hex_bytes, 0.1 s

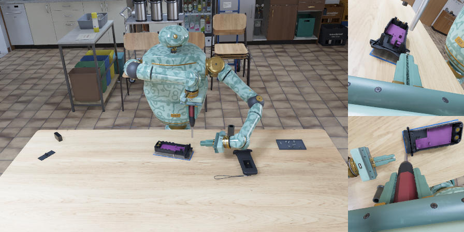R 61 834 1505, 0 100 3, -97 -1 26, 30. L 117 1006 1502, -93 22 31, 26 -22 94, 2. Base. Camera 1078, -2 48 87, 100 4 0

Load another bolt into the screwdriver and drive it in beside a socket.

8017B481F800800800FFF8087DF8547F883F8C1FFF800800800
